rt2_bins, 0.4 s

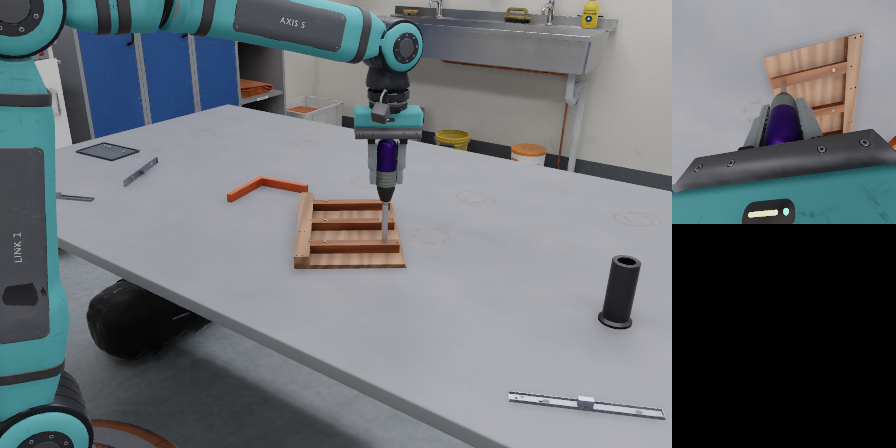R 677 -25 151, 0 0 -100, -84 54 0, 35. Base. Camera 40 -858 526, 49 77 -41, 84 -54 -1

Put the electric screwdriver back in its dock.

0 128 128 132 128 128 128 198 128 128 128
